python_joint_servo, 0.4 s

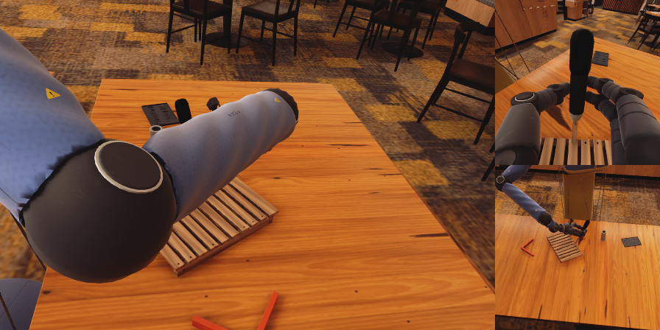R joints 44 58 -65 100 -54 33 114, 622 -182 173, -18 87 -46, 98 20 0, 22, tips 0 -22 175, 15 23 177, -15 23 177. Torso joints 855. Base. Camera 274 -962 708, 46 67 -58, 86 -50 10
arm.servo_j([0.771, 1.008, -1.137, 1.740, -0.947, 0.572, 1.991])
arm.gripper.move(0.022)
arm.move_thumb(0.000, -0.022, 0.175)
arm.move_index(0.015, 0.023, 0.177)
arm.move_middle(-0.015, 0.023, 0.177)
torso.move(0.855)
base.move(0.000, 0.000, 0.000)

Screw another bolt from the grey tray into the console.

arm.servo_j([0.828, 1.025, -1.119, 1.850, -0.960, 0.525, 2.059])
arm.gripper.move(0.008)
arm.move_thumb(0.000, -0.003, 0.167)
arm.move_index(0.015, 0.007, 0.172)
arm.move_middle(-0.015, 0.007, 0.171)
